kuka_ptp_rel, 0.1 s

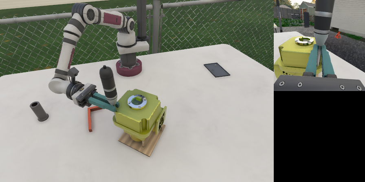R joints 42 61 79 52 108 6, 514 -134 204, 64 77 -5, 77 -64 -1, 10. Camera 866 -125 561, -74 15 -65, 22 97 -4

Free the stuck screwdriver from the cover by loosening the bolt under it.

PTP_REL {A1 -0.18, A2 2.39, A3 -5.57, A4 -4.00, A5 3.65, A6 1.00}
GRIP(0.5)
